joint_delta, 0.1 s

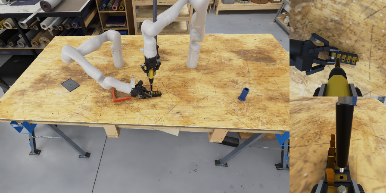R joints -30 83 -56 104 -6 25 112, 449 -32 24, -16 87 -47, 98 18 0, 36. L joints 19 37 -39 78 23 73 100, 450 -4 225, 0 0 -100, -37 93 0, 31. Camera 1360 70 965, -68 -10 -73, -8 99 -5

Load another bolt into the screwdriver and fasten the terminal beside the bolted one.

R503496503501500497497464 L500501501503501496499490
